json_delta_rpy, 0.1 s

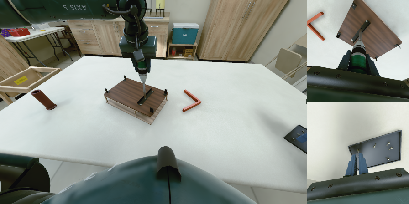R 363 -580 36, 0 0 -100, 47 -88 0, 7. L 495 92 238, 34 0 -94, 0 100 0, 37. Base. Head 6 45. Camera 110 9 436, 70 7 -71, 10 -99 0

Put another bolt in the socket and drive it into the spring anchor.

{"right": {"position": {"x": 0.1, "y": -0.5, "z": -2.8}, "rotation": {"roll": 0.0, "pitch": 0.0, "yaw": -1.4}, "grip": 0.08}, "left": {"position": {"x": 0.2, "y": 0.0, "z": -2.0}, "grip": 0.00}}
